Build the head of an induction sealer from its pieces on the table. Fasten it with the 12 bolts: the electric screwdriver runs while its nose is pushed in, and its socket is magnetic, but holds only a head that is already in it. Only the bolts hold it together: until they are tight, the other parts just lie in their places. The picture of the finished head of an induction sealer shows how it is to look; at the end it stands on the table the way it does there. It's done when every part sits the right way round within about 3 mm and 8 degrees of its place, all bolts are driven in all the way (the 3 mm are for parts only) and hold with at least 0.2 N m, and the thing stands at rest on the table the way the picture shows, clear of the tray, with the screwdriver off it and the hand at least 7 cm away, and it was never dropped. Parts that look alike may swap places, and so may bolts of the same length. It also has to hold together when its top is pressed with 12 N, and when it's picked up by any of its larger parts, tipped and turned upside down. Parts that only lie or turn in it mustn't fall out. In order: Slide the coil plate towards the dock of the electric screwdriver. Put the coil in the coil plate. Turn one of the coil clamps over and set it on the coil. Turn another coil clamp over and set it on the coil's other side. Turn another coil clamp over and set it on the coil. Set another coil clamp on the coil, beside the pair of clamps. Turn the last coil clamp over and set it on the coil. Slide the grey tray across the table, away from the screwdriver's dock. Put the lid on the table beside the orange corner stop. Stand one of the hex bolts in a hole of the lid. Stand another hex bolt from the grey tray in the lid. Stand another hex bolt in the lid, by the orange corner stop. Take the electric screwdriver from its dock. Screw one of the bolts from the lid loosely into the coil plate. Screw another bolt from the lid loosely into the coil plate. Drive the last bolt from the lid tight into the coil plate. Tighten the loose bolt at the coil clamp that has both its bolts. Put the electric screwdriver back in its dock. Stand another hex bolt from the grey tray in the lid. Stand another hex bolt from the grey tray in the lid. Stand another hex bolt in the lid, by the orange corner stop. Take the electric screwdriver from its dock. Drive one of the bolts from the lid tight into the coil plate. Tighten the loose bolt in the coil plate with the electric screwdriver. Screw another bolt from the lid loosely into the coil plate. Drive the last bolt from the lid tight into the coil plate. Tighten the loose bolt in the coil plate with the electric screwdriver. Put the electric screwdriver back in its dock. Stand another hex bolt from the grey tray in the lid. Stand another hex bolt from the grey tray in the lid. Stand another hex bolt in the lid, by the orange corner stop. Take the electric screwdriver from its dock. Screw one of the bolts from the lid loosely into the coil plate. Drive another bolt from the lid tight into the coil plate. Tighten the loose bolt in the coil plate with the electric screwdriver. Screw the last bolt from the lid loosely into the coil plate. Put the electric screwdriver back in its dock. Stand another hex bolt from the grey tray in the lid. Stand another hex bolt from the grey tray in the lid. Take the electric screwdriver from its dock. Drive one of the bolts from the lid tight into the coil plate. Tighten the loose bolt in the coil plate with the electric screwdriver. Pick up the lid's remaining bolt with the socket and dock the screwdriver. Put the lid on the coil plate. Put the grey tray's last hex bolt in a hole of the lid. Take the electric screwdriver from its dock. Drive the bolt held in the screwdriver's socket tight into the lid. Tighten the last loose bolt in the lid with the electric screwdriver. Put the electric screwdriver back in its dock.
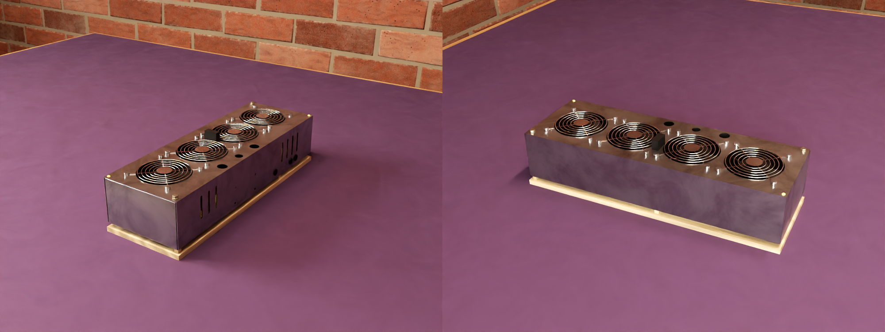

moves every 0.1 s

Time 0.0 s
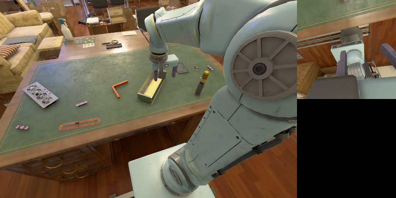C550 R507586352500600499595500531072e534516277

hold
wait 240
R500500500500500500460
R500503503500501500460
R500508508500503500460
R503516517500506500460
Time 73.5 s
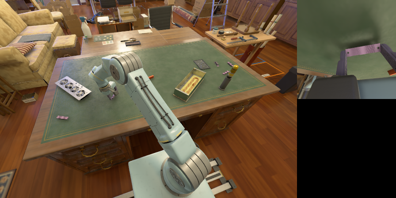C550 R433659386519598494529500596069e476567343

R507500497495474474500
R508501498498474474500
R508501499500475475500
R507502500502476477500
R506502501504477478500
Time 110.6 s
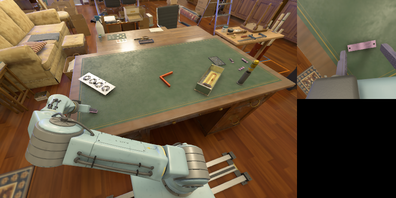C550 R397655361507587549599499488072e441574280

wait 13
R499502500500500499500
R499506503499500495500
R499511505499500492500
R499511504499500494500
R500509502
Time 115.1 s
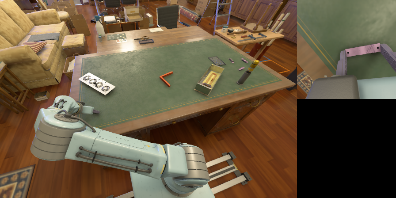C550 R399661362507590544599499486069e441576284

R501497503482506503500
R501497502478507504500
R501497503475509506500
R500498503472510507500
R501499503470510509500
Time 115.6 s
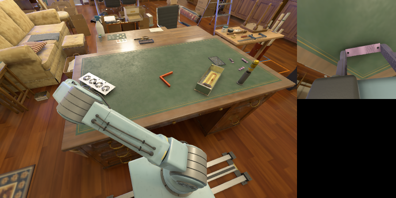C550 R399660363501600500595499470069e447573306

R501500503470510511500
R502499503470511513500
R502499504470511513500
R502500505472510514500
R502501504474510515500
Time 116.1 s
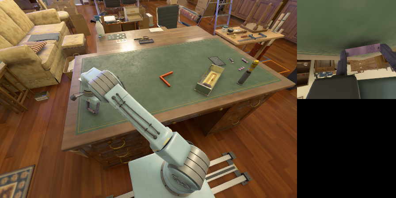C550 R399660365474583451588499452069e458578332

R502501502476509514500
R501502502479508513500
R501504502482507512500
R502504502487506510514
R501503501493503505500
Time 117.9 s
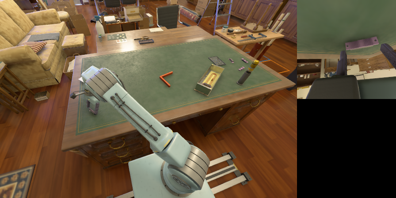C550 R400657366476590465580499441072e459574330

R499496497530500477488
R499499497531500477500
R498502495531500477500
R497502494531500476500
R496501494532500477500
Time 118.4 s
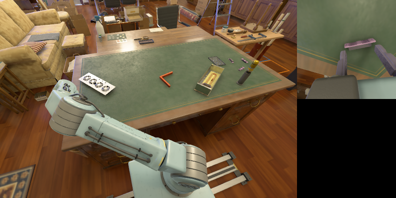C550 R400657364517596521580499440060e443577299

R497500494528500480500
R498499494522500484500
R499500498514500490500
R499500499
hold
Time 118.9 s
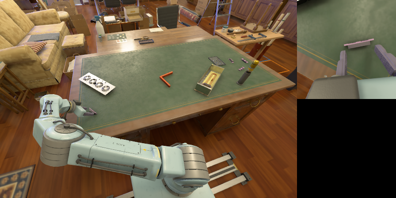C550 R399657363534582546580500440060e436589284

hold
hold
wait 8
R500502500
R501507500500498499500
R502511500500496499500
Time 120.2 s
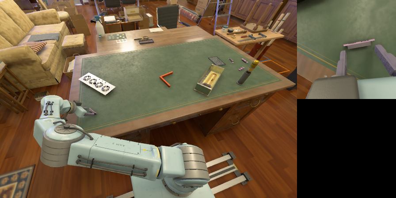C550 R399659363534582547581499442060e436590283

R503510501500497500500
R503507503
R503505503
R502503501500500500494
R502501499
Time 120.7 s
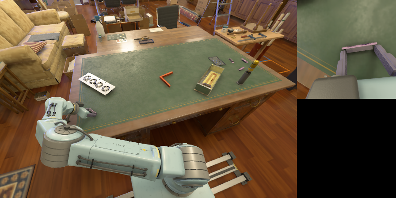C550 R400662363533582547583499444054e435590283

R502500499
R501500499
hold
R500500500500500500490
hold
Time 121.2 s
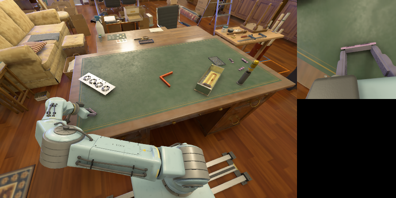C550 R401662363533582547583499444052e435590282

hold
hold
hold
R500500500500500500490
hold
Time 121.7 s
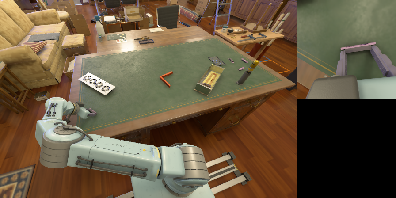C550 R401662363533582547583499444051e435590283

hold
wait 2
R500499500498500501500
R500497500493500504500
R501496500488500508500
R501496500483500512500
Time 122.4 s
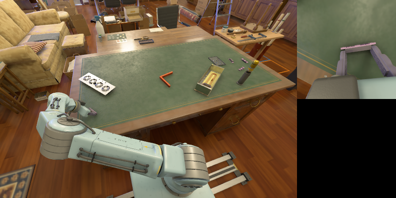C550 R401661363526590536583499444051e437585287

R500497500479500514500
R500497501476500516500
R500498501474500518500
R501498501473500519500
R501499501472500519500e527492551
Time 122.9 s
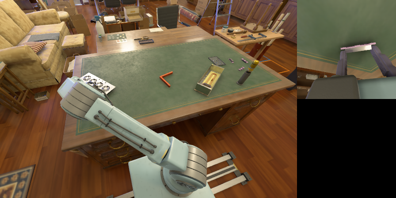C550 R401660363495599491583499444051e449571310

R501499501471500520500
R500499501471500520500
R500500501472500519500
R501501501473500518500
R502501501476500517500
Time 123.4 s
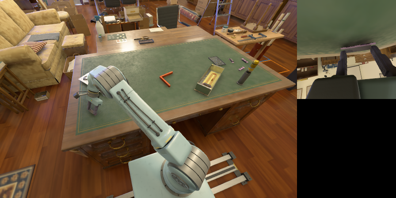C550 R401659363464575445583498444051e463576336

R501501501479500515500
R500502501482500512500
R501504502487500509515
R501502501493500505507
hold
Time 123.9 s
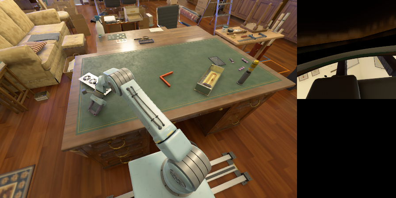C550 R401660364453553429583499444059e469587348

hold
hold
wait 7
R499499501
R499497501
R499494501502500499500
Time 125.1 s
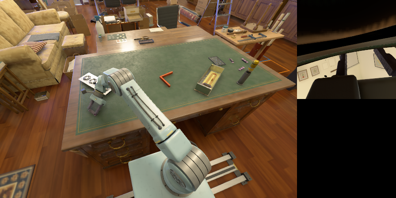C550 R401659364453553429583499444058e469587348

R499492501507500496500
R499491501513500491500
R500493501519500486500
R500496500524500483500
R499497499527500481500
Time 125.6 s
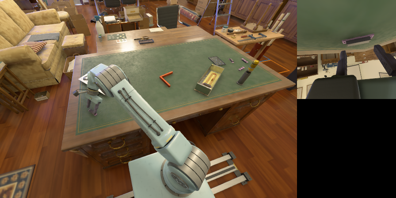C550 R401656365469582451583499444058e464575337

R499497499528500480500
R500496500528500481500
R501496500526500482500e475493451
R500496500522500486500
R499498500515500490500
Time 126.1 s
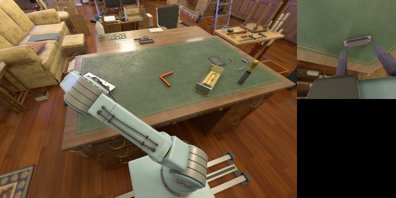C550 R401654365497600494583499444058e452569312

R500499501509500494500
R500500500504500497500
hold
hold
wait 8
R500501500
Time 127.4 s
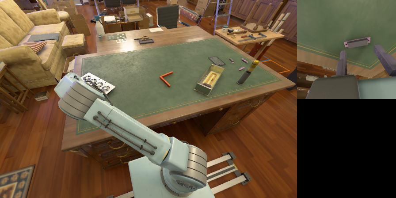C550 R401653365501600499583499444058e450569308

R501506500
R501512499500501500500
R501516499
R500517499
R500513500
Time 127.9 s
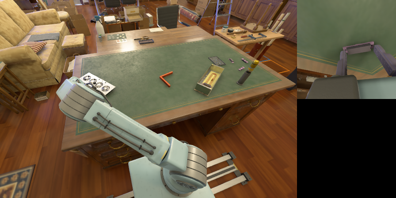C550 R401661364501600499582499443058e448572308

R500508500500501500495
R501504499
R502502498500500500500
hold
hold
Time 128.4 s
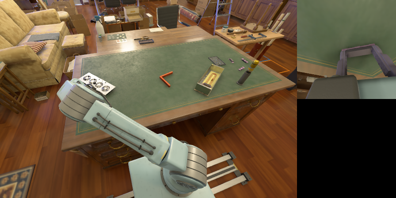C550 R402662364501600500582499443053e448573308

R500500500500500500460
R500500500500500500460
R500500500500500500490
R500500500500500500490
R500500500500500500490
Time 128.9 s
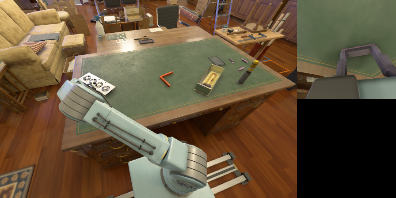C550 R402662364501600499582499443051e448573308

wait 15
R500497500
R500494500
R505488502500495500500
R512484505500490500500
R522484509500482500500
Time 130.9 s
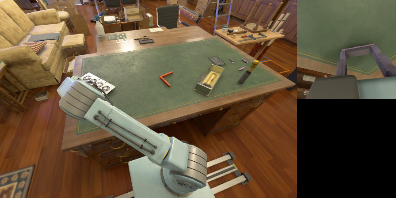C550 R403658364501600500585499447051e450569309

R531488512500473499500
R537491515500468499500
R541491515500465500500
R541492516499465500500
R540492517500465499500
